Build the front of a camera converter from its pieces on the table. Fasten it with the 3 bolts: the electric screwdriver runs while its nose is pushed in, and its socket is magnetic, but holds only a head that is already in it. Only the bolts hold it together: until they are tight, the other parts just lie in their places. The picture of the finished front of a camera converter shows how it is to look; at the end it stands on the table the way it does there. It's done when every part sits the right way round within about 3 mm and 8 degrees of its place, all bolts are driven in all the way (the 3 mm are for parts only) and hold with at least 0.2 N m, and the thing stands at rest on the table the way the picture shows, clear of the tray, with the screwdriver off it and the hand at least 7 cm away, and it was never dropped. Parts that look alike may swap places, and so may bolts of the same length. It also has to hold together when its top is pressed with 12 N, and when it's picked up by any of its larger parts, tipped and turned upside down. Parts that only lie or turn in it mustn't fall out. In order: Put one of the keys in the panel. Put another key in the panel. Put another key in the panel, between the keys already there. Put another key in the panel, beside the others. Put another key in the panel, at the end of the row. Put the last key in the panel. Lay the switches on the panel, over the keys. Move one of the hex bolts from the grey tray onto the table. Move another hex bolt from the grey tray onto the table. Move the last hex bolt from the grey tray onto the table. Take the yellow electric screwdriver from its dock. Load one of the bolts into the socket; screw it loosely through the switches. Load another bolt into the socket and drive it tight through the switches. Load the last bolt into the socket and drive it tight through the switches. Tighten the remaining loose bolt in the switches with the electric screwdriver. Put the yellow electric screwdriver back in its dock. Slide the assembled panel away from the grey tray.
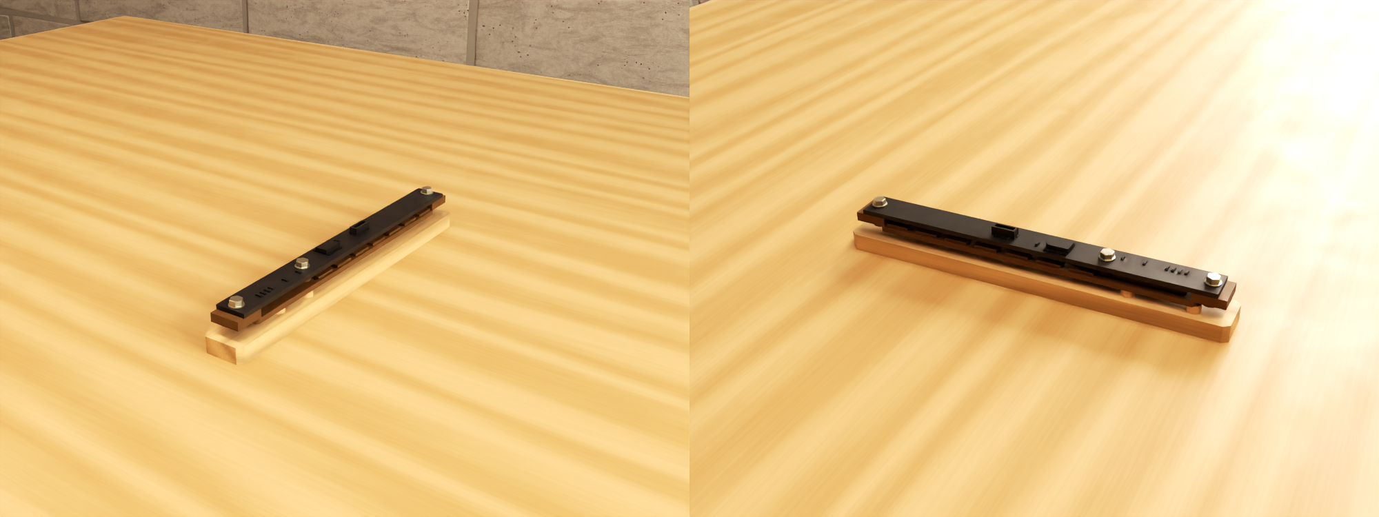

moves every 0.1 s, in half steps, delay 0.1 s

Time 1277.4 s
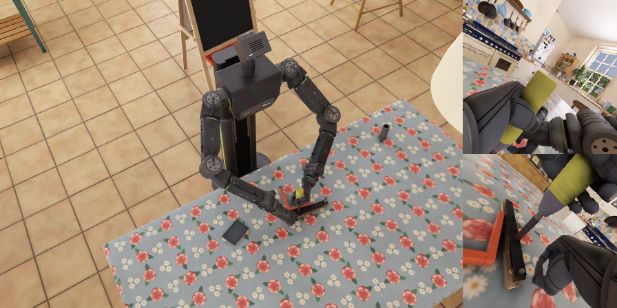C553 R543930468514599496594486468000t514534590i516542591m505538553r491536547l481535543e453856501 L543895476411522459460510591000t515461599i518457605m505466600r490462603l477458591e596872583

hold
hold
hold
hold
hold
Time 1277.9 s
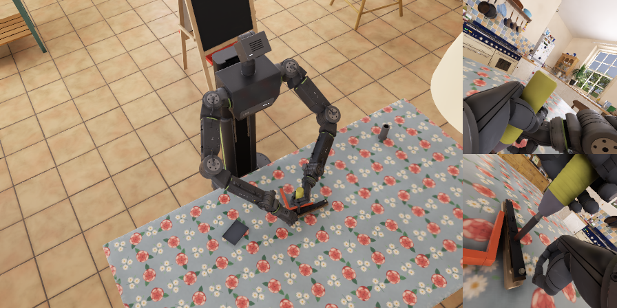C553 R543930468514599496594486468000t514534590i516542591m505538553r491536547l481535543e453856501 L543895476411522459460510591000t515461599i518457605m505466600r490462603l478459591e596872583

hold
hold
hold
hold
Ll500501500
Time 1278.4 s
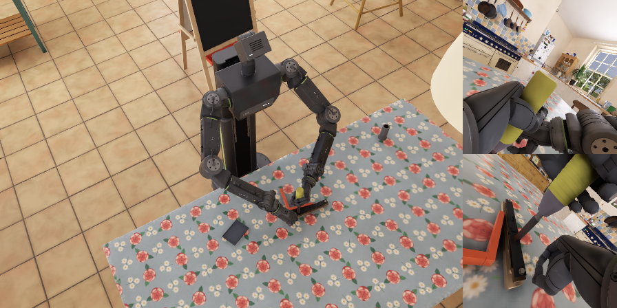C553 R543930468514599496594486468000t514534590i516542591m505538553r491536547l481535543e453856501 L543895476411522459460510591000t515461599i518457605m505466600r490462603l478459591e596872583

hold
hold
Ll501502499
hold
hold
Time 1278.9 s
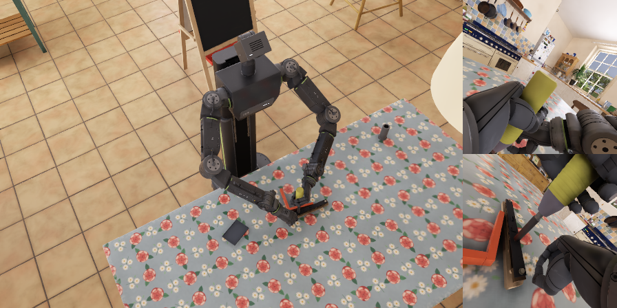C553 R543930468514599496594486468000t514534590i516542591m505538553r491536547l481535543e453856501 L543895476411522459460510591000t515461599i518457605m505466600r490462603l477458591e596872583

hold
Ll500501500
hold
hold
hold
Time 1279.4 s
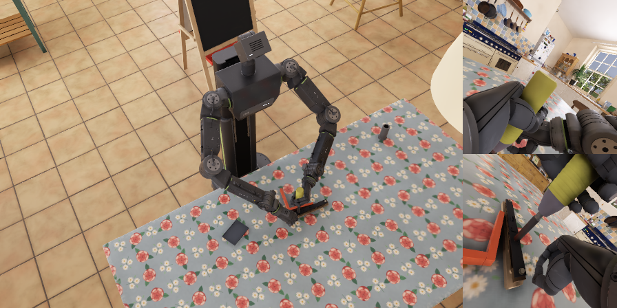C553 R543930468514599496594486468000t514534590i516542591m505538553r491536547l481535543e453856501 L543895476411522459460510591000t515461599i518457605m505466600r490462603l477458591e596872583

Ll501502499
hold
hold
Ll501501500
hold
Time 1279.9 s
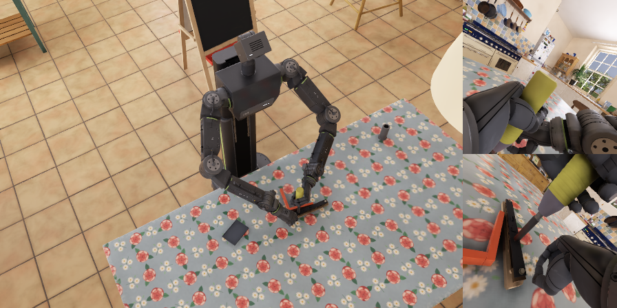C553 R543930468514599496594486468000t514534590i516542591m505538553r491536547l481535543e453856501 L543895476411522459460510591000t515461599i518457605m505466600r490462603l478459591e596872583

hold
hold
hold
hold
hold
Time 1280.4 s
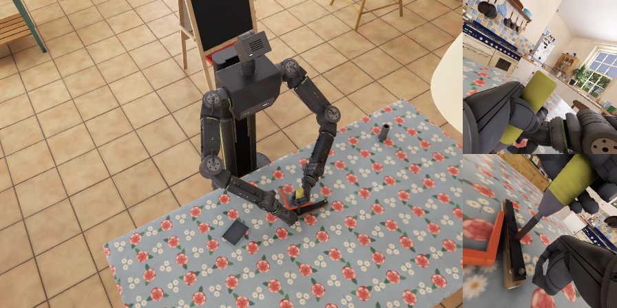C553 R543930468514599496594486468000t514534590i516542591m505538553r491536547l481535543e453856501 L543895476411522459460510591000t515461599i518457605m505466600r490462603l478458591e596872583

hold
hold
hold
hold
hold
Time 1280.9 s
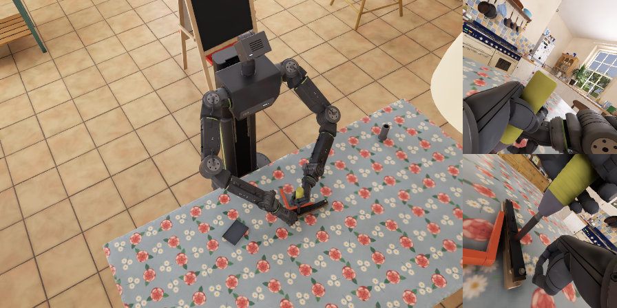C553 R543930468514599496594486468000t514534590i516542591m505538553r491536547l481535543e453856501 L543895476411522459460510591000t515461599i518457605m505466600r490462603l478458591e596872583

L500506502
hold
L500506502
hold
hold
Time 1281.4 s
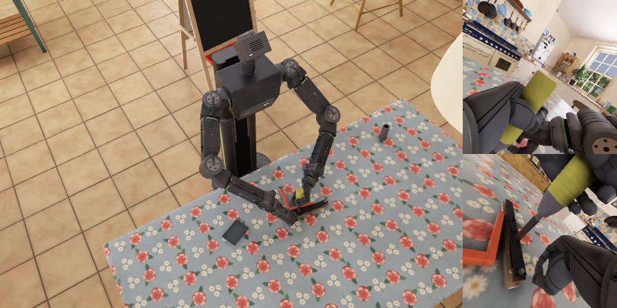C553 R543930468514599496594486468000t514534590i516542591m505538553r491536547l481535543e453856501 L543895476411522459460510591000t515461599i518457605m505466600r490462603l478458591e596872583

hold
hold
Ll500502499
hold
hold
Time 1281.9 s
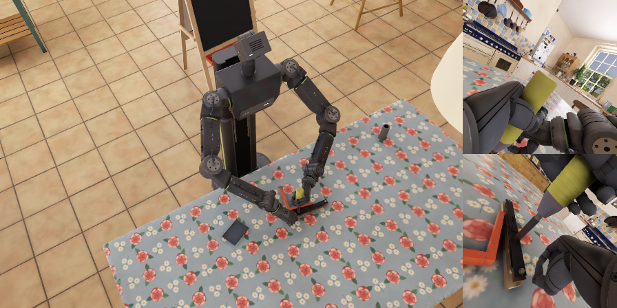C553 R543930468514599496594486468000t514534590i516542591m505538553r491536547l481535543e453856501 L543895475412522459460510591000t515461599i518457605m505466600r490462603l478458591e596872583

hold
hold
hold
hold
hold
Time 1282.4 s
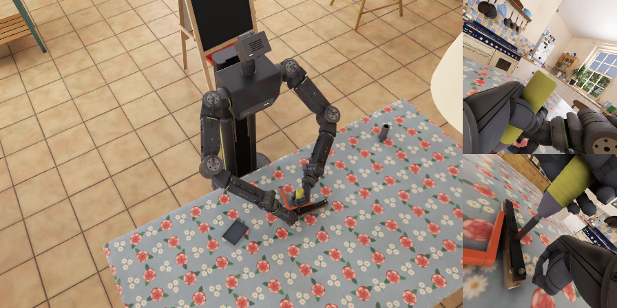C553 R543930468514599496594486468000t514534590i516542591m505538553r491536547l481535543e453856501 L543895475411522459460510591000t515461599i518457605m505466600r490462603l478459591e596872583

hold
hold
L500502504
hold
L500500504
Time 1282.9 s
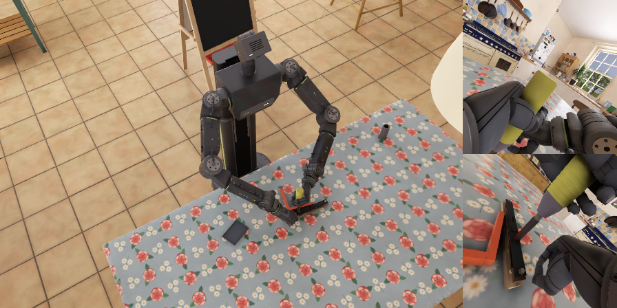C553 R543930468514599496594486468000t514534590i516542591m505538553r491536547l481535543e453856501 L543895475411522459460510591000t515461599i518457605m505466600r490462603l478459591e596872583

hold
hold
hold
hold
hold
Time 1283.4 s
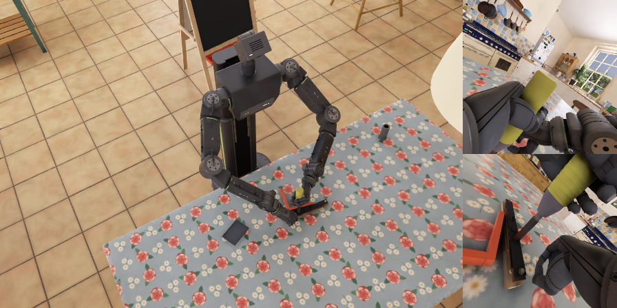C553 R543930468514599496594486468000t514534590i516542591m505538553r491536547l481535543e453856501 L543895476411522459460510591000t515461599i518457605m505466600r490462603l478459591e596872583

hold
hold
hold
hold
hold
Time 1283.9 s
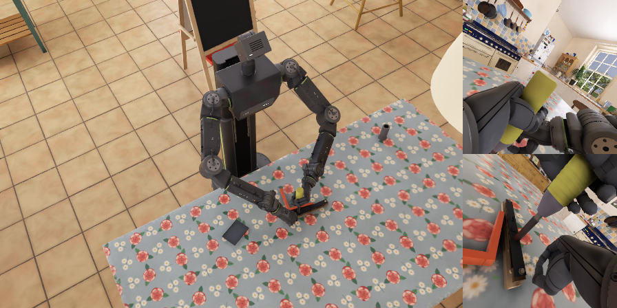C553 R543930468514599496594486468000t514534590i516542591m505538553r491536547l481535543e453856501 L543895476411522459460510591000t515461599i518457605m505466600r490462603l478459591e596872584

hold
hold
hold
hold
Lt504477486
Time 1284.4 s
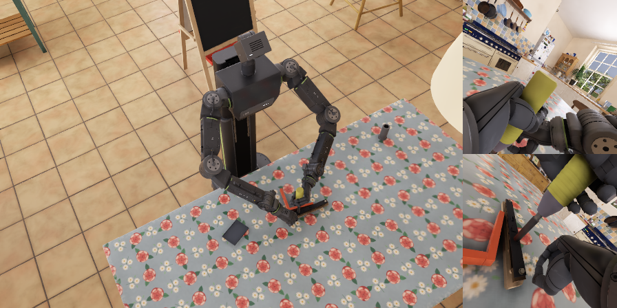C553 R543930468514599496594486468000t514534590i516542591m505538553r491536547l481535543e453856501 L543895476411522459460510591000t515461599i518457605m505466600r490462603l478459591e596872584

hold
hold
hold
hold
hold
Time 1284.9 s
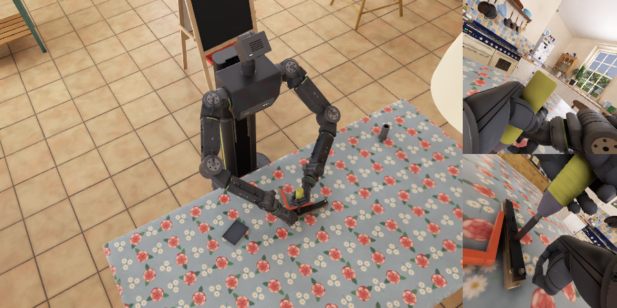C553 R543930468514599496594486468000t514534590i516542591m505538553r491536547l481535543e453856501 L543895476411522459460510591000t514461599i518457605m504466600r490462603l478459591e596872584

hold
hold
hold
hold
hold
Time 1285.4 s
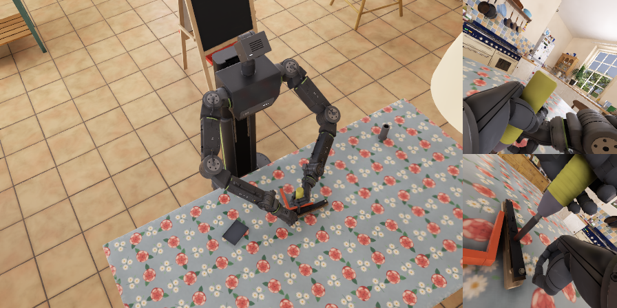C553 R543930468514599496594486468000t514534590i516542591m505538553r491536547l481535543e453856501 L543895476411522459460510591000t514461599i518457605m504466600r490462603l478459591e596872584

hold
hold
hold
hold
hold
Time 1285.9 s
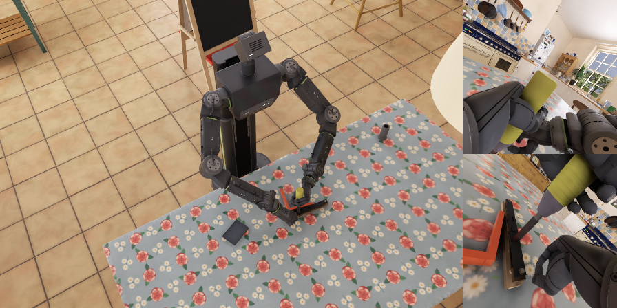C553 R543930468514599496594486468000t514534590i516542591m505538553r491536547l481535543e453856501 L543895476411522459460510591000t514461599i518457605m504466600r490462603l478459591e596872584

hold
hold
hold
hold
hold
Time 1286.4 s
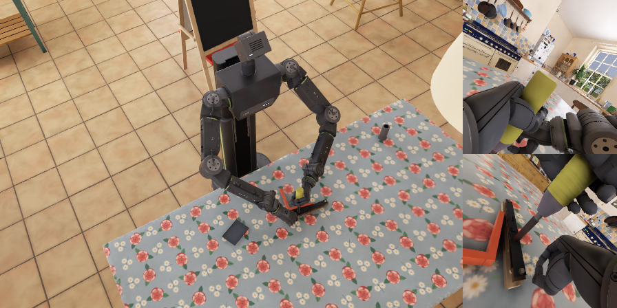C553 R543930468514599496594486468000t514534590i516542591m505538553r491536547l481535543e453856501 L543895476411522459460510591000t514461599i518457605m504466600r490462603l478459591e596872584

hold
hold
hold
hold
hold
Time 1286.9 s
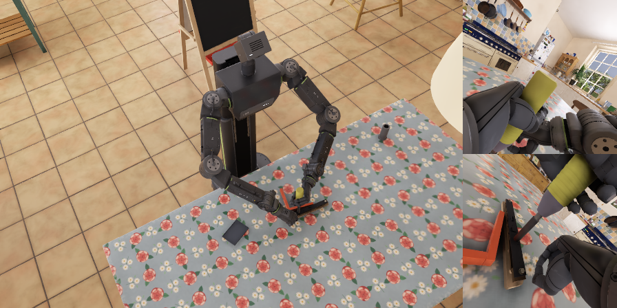C553 R543930468514599496594486468000t514534590i516542591m505538553r491536547l481535543e453856501 L543895476411522459460510591000t514461599i518457605m504466600r490462603l478459591e596872584

hold
hold
hold
hold
hold
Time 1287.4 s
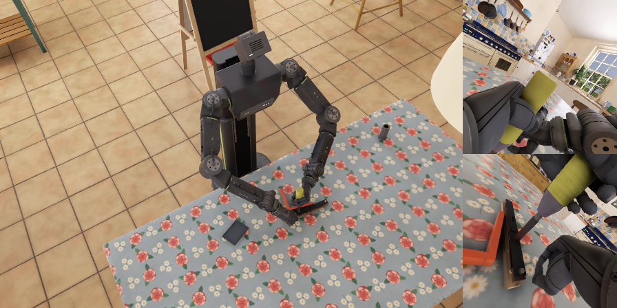C553 R543930468514599496594486468000t514534590i516542591m505538553r491536547l481535543e453856501 L543895476411522459460510591000t514461599i518457605m504466600r490462603l478459591e596872584

hold
hold
hold
hold
hold
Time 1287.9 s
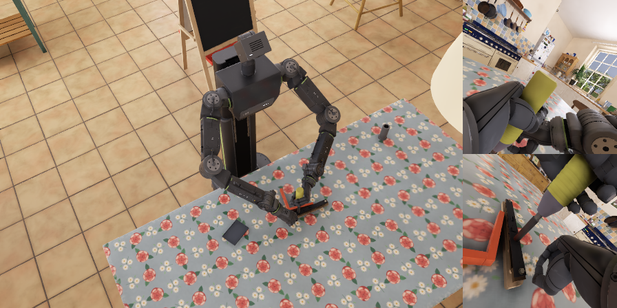C553 R543930468514599496594486468000t514534590i516542591m505538553r491536547l481535543e453856501 L543895476411522459460510591000t514461599i518457605m504466600r490462603l478459591e596872584

hold
hold
hold
hold
hold
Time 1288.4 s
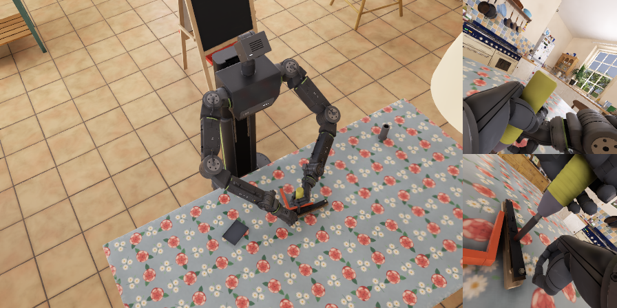C553 R543930468514599496594486468000t514534590i516542591m505538553r491536547l481535543e453856501 L543895476411522459460510591000t514461599i518457605m504466600r490462603l478459591e596872584

hold
hold
hold
hold
hold
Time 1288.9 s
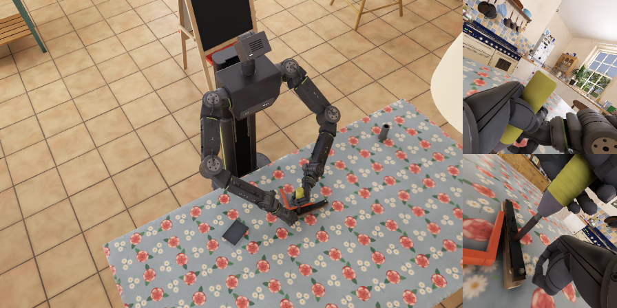C553 R543930468514599496594486468000t514534590i516542591m505538553r491536547l481535543e453856501 L543895476411522459460510591000t514461599i518457605m504466600r490462603l478459591e596872584

hold
hold
hold
hold
hold
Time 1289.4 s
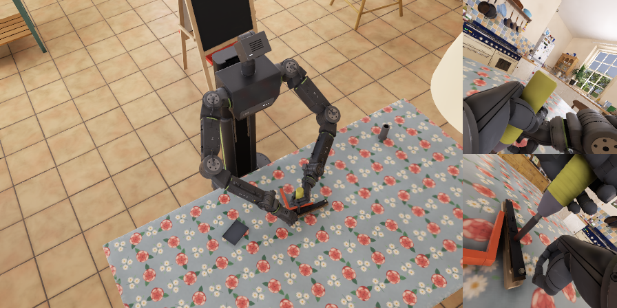C553 R543930468514599496594486468000t514534590i516542591m505538553r491536547l481535543e453856501 L543895476411522459460510591000t514461599i518457605m504466600r490462603l478459591e596872584

hold
hold
hold
hold
hold
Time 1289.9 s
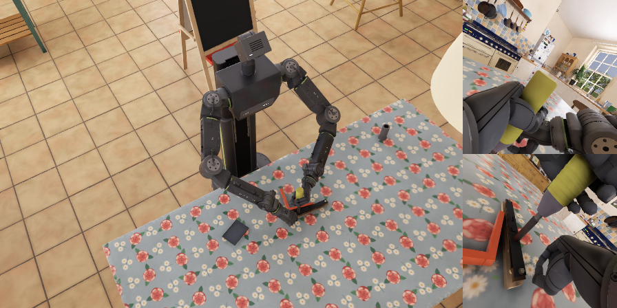C553 R543930468514599496594486468000t514534590i516542591m505538553r491536547l481535543e453856501 L543895476411522459460510591000t514461599i518457605m504466600r490462603l478459591e596872584

hold
hold
hold
L500502502
L500506502
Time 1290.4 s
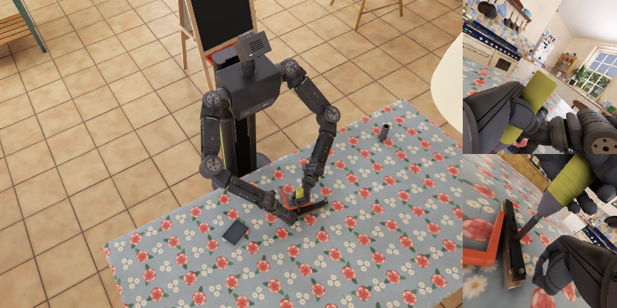C553 R543930468514599496594486468000t514534590i516542591m505538553r491536547l481535543e453856501 L543895476411522459460510591000t514461599i518457605m504466600r490462603l478459591e596872584

L500508502l500501500
hold
L500508504
L500508502
L500508502l501502499
